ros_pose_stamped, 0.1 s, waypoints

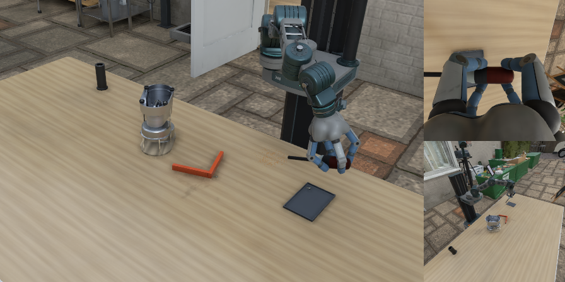R 579 405 141, -11 34 -93, 74 65 15, 48, tips 0 -33 156, 32 0 157, 0 34 156, -34 0 156. Base. Camera 1651 741 888, -68 -49 -54, -60 80 3
pose: {position: {x: 0.5795, y: 0.4054, z: 0.1413}, orientation: {x: -0.394, y: -0.901, z: -0.134, w: 0.121}}
gripper: {position: 0.0480}
thumb: {thumb_x: 0.0000, thumb_y: -0.0326, thumb_z: 0.1562}
index: {index_x: 0.0318, index_y: 0.0000, index_z: 0.1566}
middle: {middle_x: 0.0000, middle_y: 0.0344, middle_z: 0.1557}
ring: {ring_x: -0.0337, ring_y: 0.0000, ring_z: 0.1561}
base: {forward: 0.0000, left: 0.0000, turn_left: 0.000}

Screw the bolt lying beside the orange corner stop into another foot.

pose: {position: {x: 0.5733, y: 0.4943, z: 0.1077}, orientation: {x: -0.381, y: -0.907, z: -0.127, w: 0.124}}
gripper: {position: 0.0340}
thumb: {thumb_x: 0.0000, thumb_y: -0.0096, thumb_z: 0.1472}
index: {index_x: -0.0052, index_y: -0.0040, index_z: 0.1357}
middle: {middle_x: -0.0030, middle_y: -0.0034, middle_z: 0.1338}
ring: {ring_x: 0.0078, ring_y: -0.0020, ring_z: 0.1304}
base: {forward: -0.0010, left: 0.0000, turn_left: 0.000}
